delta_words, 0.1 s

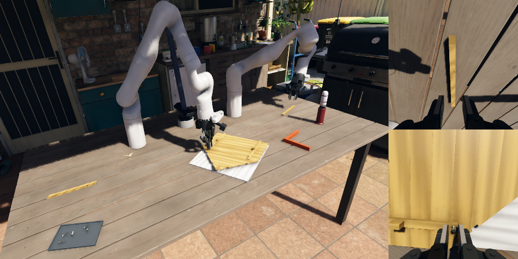R 33 584 973, 7 100 1, -46 5 -89, 13. L 612 552 1448, -30 90 -31, 72 0 -69, 26. Camera 641, -3 46 89, 100 7 0

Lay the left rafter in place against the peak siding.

R up 12 tipaway 0 L down 6 away 1 tipnear 3 tipleft 3
